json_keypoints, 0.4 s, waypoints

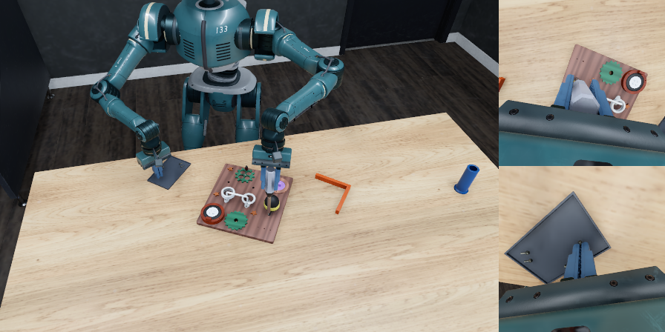R 471 -128 15, 0 0 -100, 74 -67 0, 2. L 605 296 174, 34 0 -94, 0 -100 0, 28. Base. Camera 1374 360 1044, -69 -11 -72, -15 99 -1
{"right": {"points": [470.7, -128.7, 135.0, 462.7, -121.2, 15.0, 478.8, -135.8, 15.0]}, "left": {"points": [564.0, 296.3, 286.4, 605.1, 272.6, 173.6, 605.1, 320.3, 173.7]}, "base": [0.0, 0.0, 0.000]}

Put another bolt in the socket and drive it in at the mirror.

{"right": {"points": [471.1, -128.6, 134.0, 463.6, -121.7, 14.0, 478.4, -135.1, 14.0]}, "left": {"points": [564.4, 296.4, 281.4, 604.9, 286.4, 168.4, 604.9, 306.8, 168.4]}, "base": [0.0, 0.1, 0.000]}
